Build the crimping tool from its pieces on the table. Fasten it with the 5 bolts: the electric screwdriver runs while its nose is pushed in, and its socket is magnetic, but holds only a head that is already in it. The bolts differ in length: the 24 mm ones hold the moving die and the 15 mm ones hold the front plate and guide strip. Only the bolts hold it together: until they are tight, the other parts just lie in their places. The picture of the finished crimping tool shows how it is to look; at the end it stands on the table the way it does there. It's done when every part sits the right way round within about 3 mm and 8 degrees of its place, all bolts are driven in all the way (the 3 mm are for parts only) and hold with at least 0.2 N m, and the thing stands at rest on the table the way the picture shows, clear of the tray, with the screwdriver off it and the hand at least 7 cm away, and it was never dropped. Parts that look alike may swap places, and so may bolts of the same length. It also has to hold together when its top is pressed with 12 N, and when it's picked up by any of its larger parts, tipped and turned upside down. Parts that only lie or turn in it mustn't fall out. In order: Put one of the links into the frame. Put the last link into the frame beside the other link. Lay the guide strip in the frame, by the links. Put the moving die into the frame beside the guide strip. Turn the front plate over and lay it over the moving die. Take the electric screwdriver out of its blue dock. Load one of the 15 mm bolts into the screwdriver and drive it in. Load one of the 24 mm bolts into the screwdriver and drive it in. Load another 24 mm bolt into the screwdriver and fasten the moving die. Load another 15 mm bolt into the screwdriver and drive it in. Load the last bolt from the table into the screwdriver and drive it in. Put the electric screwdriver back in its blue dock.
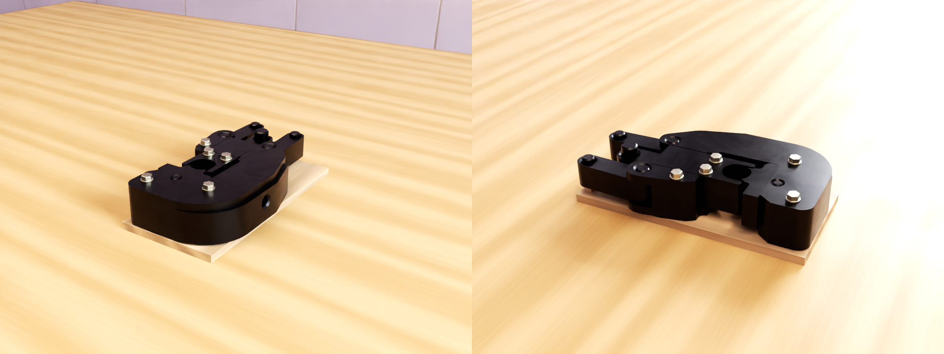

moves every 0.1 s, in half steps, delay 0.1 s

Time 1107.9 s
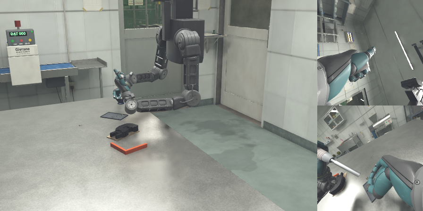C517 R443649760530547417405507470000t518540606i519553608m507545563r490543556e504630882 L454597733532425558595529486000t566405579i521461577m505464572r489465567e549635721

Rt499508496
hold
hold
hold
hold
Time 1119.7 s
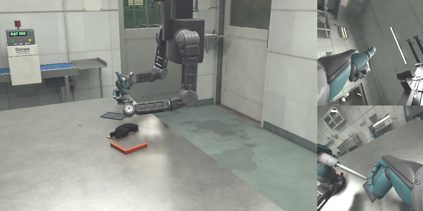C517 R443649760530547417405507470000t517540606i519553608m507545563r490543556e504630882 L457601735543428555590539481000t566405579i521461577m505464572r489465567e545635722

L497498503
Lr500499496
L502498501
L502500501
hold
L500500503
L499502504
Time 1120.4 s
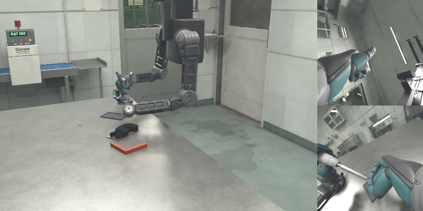C517 R443649760530547417405507470000t517540606i519553608m507545563r490543556e504630882 L457602735543428555590539481000t566405579i521462577m505464571r489465567e545635723

hold
L500500503
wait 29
Ri503489492
hold
hold
hold
hold
hold
hold
hold
hold
hold
hold
hold
hold
hold
hold
hold
Li501500495
hold
hold
Li500500494
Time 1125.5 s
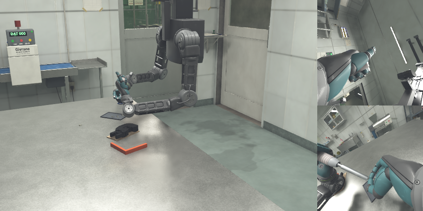C517 R443649760530547417405507470000t517540606i519553608m507545563r490543556e504630882 L457602736543429555590539481000t567405579i522462577m505464571r489466567e544635723

Lr500499496
hold
hold
hold
hold
hold
hold
hold
hold
hold
hold
hold
hold
Rt502509495
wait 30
Lm500499494
hold
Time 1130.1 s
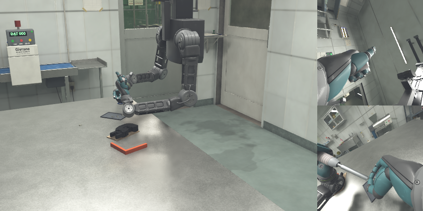C517 R443649760530547417405507470000t517540606i519553608m507545563r490543556e504630882 L457602736543429555590539481000t567405579i521462576m505464571r489466567e544635723

Lr500499496
hold
hold
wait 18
Ri502490493
Rt501504498i501495497 Lr500499496
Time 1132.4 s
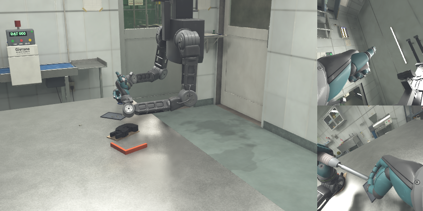C517 R443649760530547417405507470000t517540606i519553608m507545563r490543556e504630882 L457602736543428555590540481000t567405579i521463576m505465571r489466566e544635723

Rt500499500i500501500
Rt500497500i499503500
Rt500495500i499505500
hold
hold
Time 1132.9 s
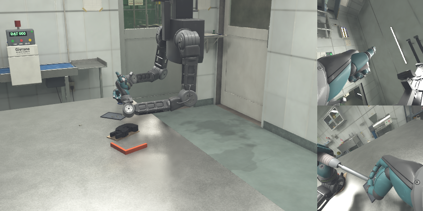C517 R443649760530547417405507470000t517537606i518557608m507545563r490543556e504630882 L457602736543428555590539481000t567405579i521463576m505465570r489466566e544635723

Ri500501500m500500502r500499502 Lr500499496
Rt501499500i500502500m500499503
Rt500499500m500499506r500499505
Rt500499500m500500506r500499505
Rm499500506r500499506 L501498498
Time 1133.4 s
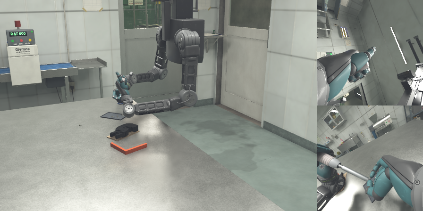C517 R443649760530547417405507470002t518534606i518560608m507543567r490542560e504630882 L457602736543428555590539481000t567405579i521463576m505465570r489467566e545635723

Rt500499500m499500505r500499505 L501496498
hold
Rm500500502
hold
hold
Rm500500501
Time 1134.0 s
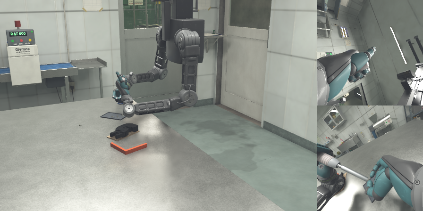C517 R443649760530547417405507470003t518533606i518560608m506543574r490541566e504630882 L457602736543428555590539481000t567405579i521463576m505465570r489467566e545635723

hold
hold
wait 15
L501496496
L503484487
L505474473
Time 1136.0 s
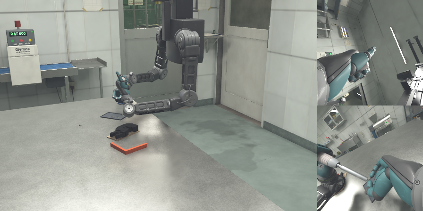C517 R443649760530547417405507470003t518533606i518560608m506543574r490541566e504630882 L457601735543428555590539481000t567405579i521463576m505465570r489467566e545635723

L505478451495498496500r500499496
L502492430489496491500
L498508411485496487500e504492456
L493518401483496486500e487494473
L495518400483494486500e485492471
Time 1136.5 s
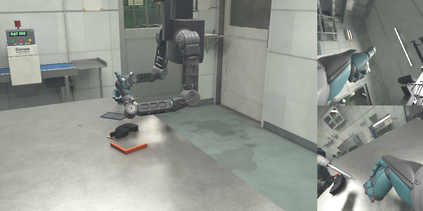C517 R444649760530547417405507470003t518533606i518560608m506543574r490541566e504630882 L457599718536430562593530480000t567405579i521463576m505465570r489467565e547634715

L498514402483494486500
L503508402483494486500
L505500400483492486500
L503494399485492487500
L502486398486492488500
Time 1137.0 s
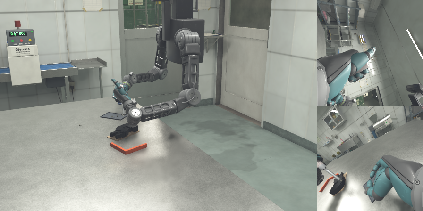C517 R444649760530547417405507470003t518533606i518560608m506543574r490541566e504630882 L456602691522437574598514483000t567405579i521463576m505465570r489467565e545630701

L503482399488490489500
L506486405488490489500
L509502417488492489500
L508516433491494492500
L504526461495496496500
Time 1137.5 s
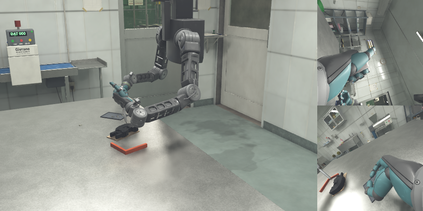C517 R443649760530547417405507470003t518533606i518560608m506543574r490541566e504630882 L457601666509444582599502490000t567405579i521463576m505465570r489467565e543621686

L499528486
L498518499m501498494r500499496
hold
hold
L500498500498500499500
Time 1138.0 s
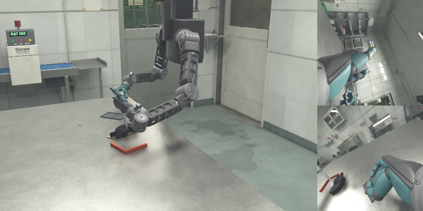C517 R443649760530547417405507470003t518533606i518560608m506543574r490541566e504630882 L457606662508445583600501491000t567405579i521463576m505465570r489467565e540619684

hold
hold
hold
hold
hold
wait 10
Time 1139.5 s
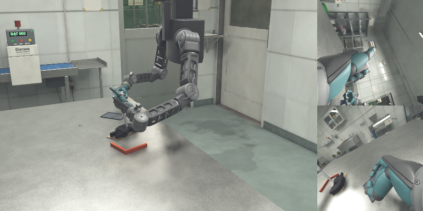C517 R443649760530547417405507470003t518533606i518560608m506543574r490541566e504630882 L457606662507445583600500491000t567405579i521463576m505465570r489467565e540619684

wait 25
Li500499495
hold
hold
Lm500498494
hold
hold
hold
hold
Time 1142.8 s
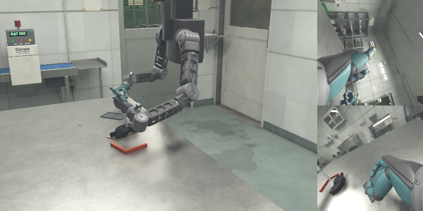C517 R443649760530547417405507470003t518533606i518560608m506543574r490541566e504630882 L457606662507445583600500491000t567405579i521463575m505465570r489467565e540619684

hold
hold
hold
hold
hold
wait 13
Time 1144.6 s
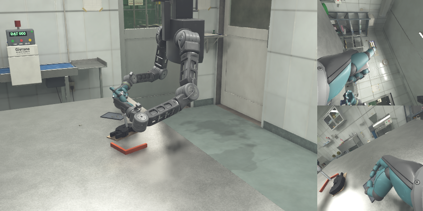C517 R443649760530547417405507470003t518533606i518560608m506543574r490541566e504630882 L457606662507445583600500491000t567405579i521463575m505465570r489467565e540619684

hold
hold
hold
hold
hold
hold
hold
Lr500499496
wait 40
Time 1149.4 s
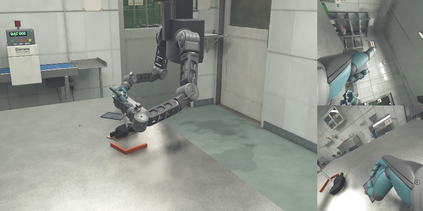C517 R443649760530547417405507470003t518533606i518560608m506543574r490541566e504630882 L457606662507445583600500491000t567405579i521463575m505465569r489467565e540619684

hold
hold
hold
hold
hold
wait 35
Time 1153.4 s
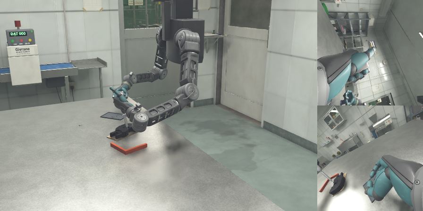C517 R443649760530547417405507470003t518533606i518560608m506543574r490541566e504630882 L457606662507445583600500491000t567405579i521463575m505466569r489467565e540619684

hold
hold
hold
hold
hold
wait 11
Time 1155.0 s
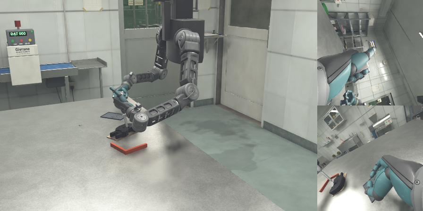C517 R443649760530547417405507470003t518533606i518560608m506543574r490541566e504630882 L457606662507445583600500491000t567405579i521463575m505466569r489467565e540619684

hold
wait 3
L500502500499500502500
L500506503499498504500
L500508506499498504500i501499495
L502506504
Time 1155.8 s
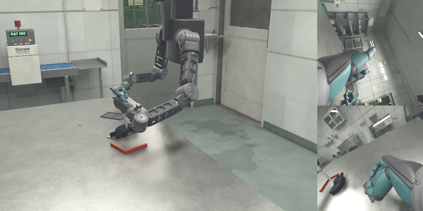C517 R443649760530547417405507470003t518533606i518560608m506543574r490541566e504630882 L457607663508446584600502492000t567405579i521463575m505466569r489467565e540619684

L502504501
L501504498
L500504497
L498502499
L498502499
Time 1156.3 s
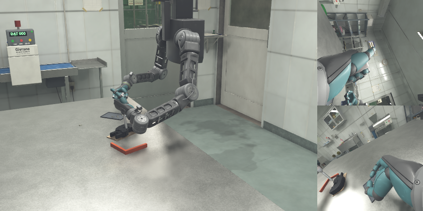C517 R443649760530547417405507470003t518533606i518560608m506543574r490541566e504630882 L458608663508446584600502492000t567405579i522463575m505466569r489467565e540619684

hold
hold
L502498501497500500500
L501498508493500502500
L503496518489500504500e515500498
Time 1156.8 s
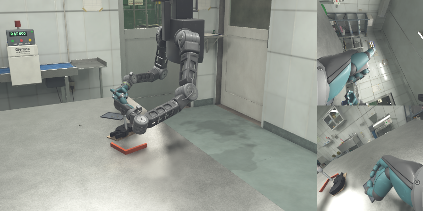C517 R443649760530547417405507470003t518533606i518560608m506543574r490541566e504630882 L458609663508446584600502492000t567405579i522463575m505466569r489467565e539619684

L505496531485500502500r500498496
L507496538479500503500
L507498543476500506500
L504500544476500506500
L507502541478500504500
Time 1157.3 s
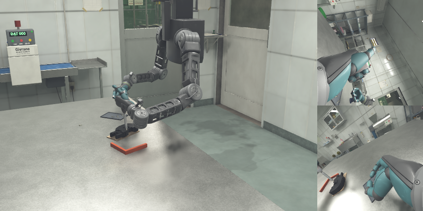C517 R443649760530547417405507470003t518533606i518560608m506543574r490541566e504630882 L459609672509460591600504492000t567405579i522463575m505466569r489467565e545620685

L507504535480500504500
L506504529483500504500
L503504524487500502500
L501502517492500503500
hold
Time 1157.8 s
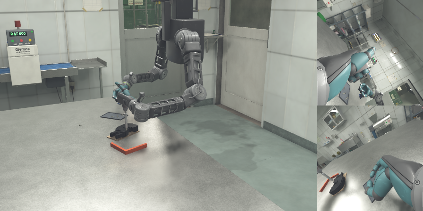C517 R443649760530547417405507470003t518533606i518560608m506543574r490541566e504630882 L461610681510476597599506491000t567405579i522463575m505466569r489467565e551621686

hold
Lm500498494
hold
hold
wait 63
L499500502
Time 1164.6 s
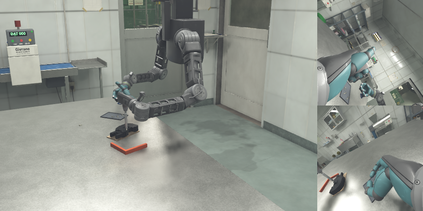C517 R443649760530547417405507470003t518533606i518560608m506543574r490541566e504630882 L461611682511478597599506491000t567405579i522463575m505466569r489467565e551621687

L499504504
L499508504
L498510506
L498510506
L499510507
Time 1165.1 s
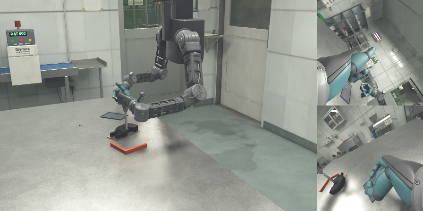C517 R443649760530547417405507470003t518533606i518560608m506543574r490541566e504630882 L460612683511479597599507491000t567405579i522463575m505466569r489467564e551622687

L500510506r499498496
L500508506
hold
hold
L500508503r500498496
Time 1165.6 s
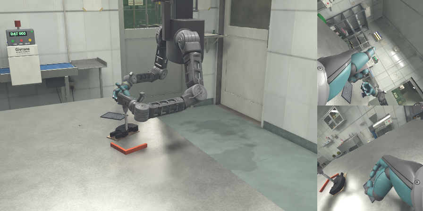C517 R443649760530547417405507470003t518533606i518560608m506543574r490541566e504630882 L460613684511480597599506491000t567405579i522463575m505466569r489468564e552622687

hold
L500508503
hold
L500508503
L500508503
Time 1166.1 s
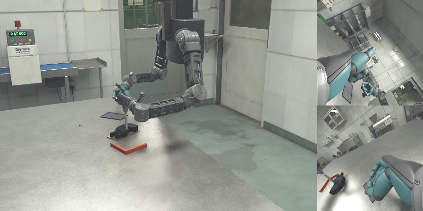C517 R443649760530547417405507470003t518533606i518560608m506543574r490541566e504630882 L461613684510480597599506491000t567405579i522463575m505466569r489468564e552622687

L500508503
hold
L500508503
hold
hold
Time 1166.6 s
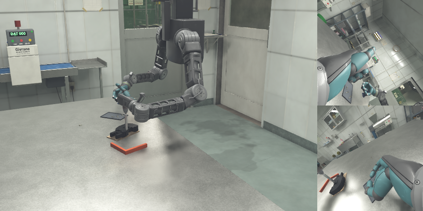C517 R443649760530547417405507470003t518533606i518560608m506543574r490541566e504630882 L461614684510480597599507491000t567405579i522463575m505466569r489468564e552622687

hold
hold
L500508503
hold
L502506501
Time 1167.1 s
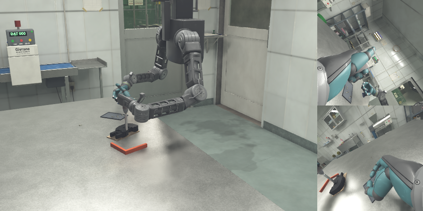C517 R443649760530547417405507470003t518533606i518560608m506543574r490541566e504630882 L461614683510480597599507491000t567405579i522463575m505466569r489468564e551622687

L502506501
L502508501
hold
L502506501
L502506501
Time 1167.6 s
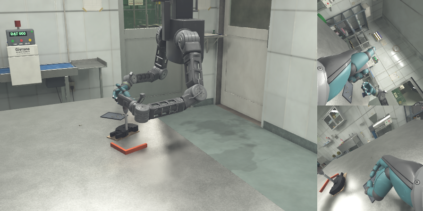C517 R443649760530547417405507470003t518533606i518560608m506543574r490541566e504630882 L461614683511480597599507491000t567405579i522463575m505466569r489468564e551622687

L502508501
hold
hold
hold
hold
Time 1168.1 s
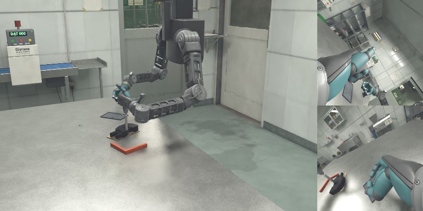C517 R443649760530547417405507470003t518533606i518560608m506543574r490541566e504630882 L461614683510480597599507491000t567406579i522463575m505465570r489467565e551622687

L502508504
Li500500495
hold
Lr500498496
hold
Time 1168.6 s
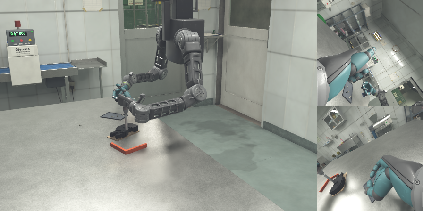C517 R443649760530547417405507470003t518533606i518560608m506543574r490541566e504630882 L461614683511480597599507491000t567406579i522463575m505466569r489468564e551622688

hold
hold
Le450538563
hold
Li500499495
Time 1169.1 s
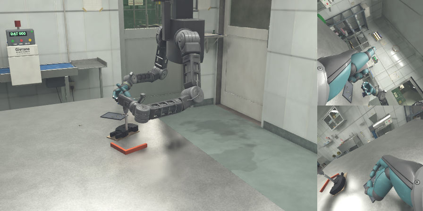C517 R443649760530547417405507470003t518533606i518560608m506543574r490541566e504630882 L461614683510479597599508491000t567406579i522463575m505466569r489468564e545627695

Lm500498494
hold
hold
hold
Lr500498496
